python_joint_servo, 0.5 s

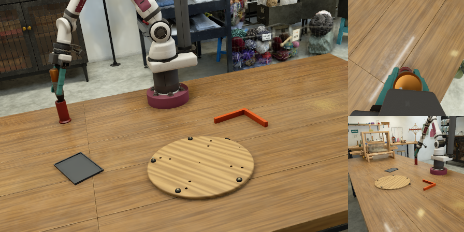R joints 98 22 120 33 27 -79, 2 -420 131, 21 -36 -91, -88 -48 -2, 32. Camera 1395 -280 634, -88 19 -45, 25 96 -10
arm.servo_j([1.715, 0.387, 2.101, 0.581, 0.472, -1.382])
arm.gripper.move(0.032)

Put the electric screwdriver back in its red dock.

arm.servo_j([1.719, 0.400, 2.094, 0.615, 0.474, -1.427])
arm.gripper.move(0.000)
